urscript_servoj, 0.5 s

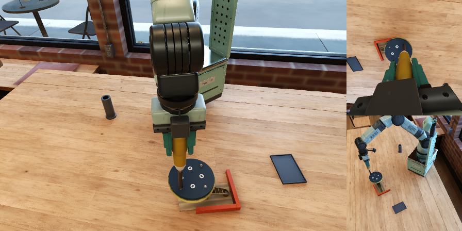R joints -44 39 15 81 -11 61 2, 325 420 294, 0 0 -100, 87 -50 0, 35. Camera 496 680 667, -39 -63 -67, -83 55 -4
servoj([-0.7753, 0.6823, 0.2687, 1.4172, -0.1893, 1.0687, 0.0277])
rq_move(161)

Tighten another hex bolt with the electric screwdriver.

servoj([-0.7761, 0.6896, 0.2672, 1.4232, -0.1913, 1.0557, 0.0292])
rq_move(255)
